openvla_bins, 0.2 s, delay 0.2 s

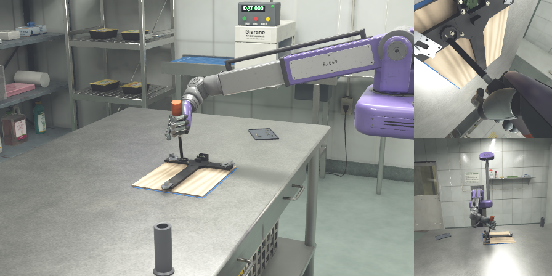R -147 -20 1891, -87 36 -33, 49 63 -60, 0, tips 36 65 102, 19 31 73, 6 29 74, -8 25 71, -20 27 71. Base. Camera 652, -1 -96 -28

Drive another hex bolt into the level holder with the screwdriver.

130 122 134 112 127 131 0 128 128 128 128 128 128 128 128 128 128 128 128 128 128 128 128 128 128
